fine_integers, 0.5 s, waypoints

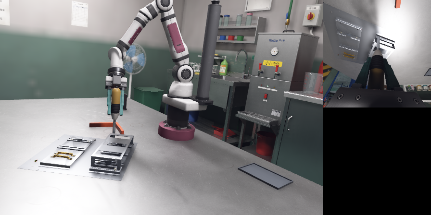R 322 13 132, 18 45 -88, -93 36 0, 33. Camera 711 862 376, -57 -79 -22, -82 56 10
32174,1343,13223,-15268,22267,3881,3338

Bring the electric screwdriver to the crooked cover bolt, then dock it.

32174,1343,13723,-15268,22269,3884,0
